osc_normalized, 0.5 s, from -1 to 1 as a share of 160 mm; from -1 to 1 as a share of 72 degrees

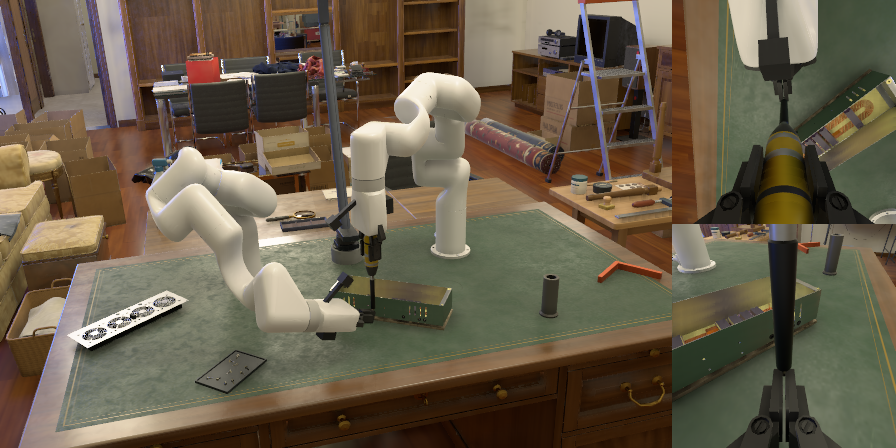R 508 -84 74, -27 91 -31, 96 28 0, 2. L 500 -61 249, 1 0 -100, -98 -19 -1, 33. Camera 1867 -446 856, -91 20 -36, 24 97 -5

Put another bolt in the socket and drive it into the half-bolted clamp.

[0.000, 0.000, 0.000, 0.000, 0.000, 0.000, 1.00, 0.005, 0.004, 0.003, -0.002, -0.002, 0.276, 1.00]
